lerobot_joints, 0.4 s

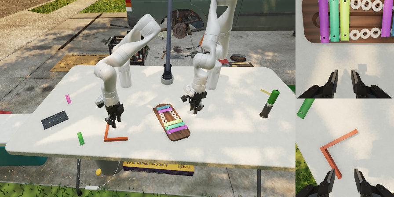R joints 41 54 67 93 -54 70 -71, 563 -281 102, 1 2 -100, -94 33 0, 43. L joints 25 30 1 115 -3 33 -136, 417 154 82, 2 -3 -100, -91 -41 0, 30. Camera 1209 -29 790, -78 -9 -62, -9 100 -3
{"right_j1.pos": 41.1, "right_j2.pos": 54.3, "right_j3.pos": 66.8, "right_j4.pos": 93.4, "right_j5.pos": -53.9, "right_j6.pos": 69.5, "right_j7.pos": -71.2, "right_grip.pos": 51, "left_j1.pos": 25.4, "left_j2.pos": 30.1, "left_j3.pos": 0.7, "left_j4.pos": 115.5, "left_j5.pos": -3.2, "left_j6.pos": 32.8, "left_j7.pos": -136.2, "left_grip.pos": 35}

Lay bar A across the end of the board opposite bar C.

{"right_j1.pos": 29.9, "right_j2.pos": 57.9, "right_j3.pos": 68.0, "right_j4.pos": 89.0, "right_j5.pos": -56.2, "right_j6.pos": 72.3, "right_j7.pos": -78.0, "right_grip.pos": 51, "left_j1.pos": 25.4, "left_j2.pos": 30.1, "left_j3.pos": 0.8, "left_j4.pos": 115.4, "left_j5.pos": -3.2, "left_j6.pos": 32.8, "left_j7.pos": -136.3, "left_grip.pos": 35}
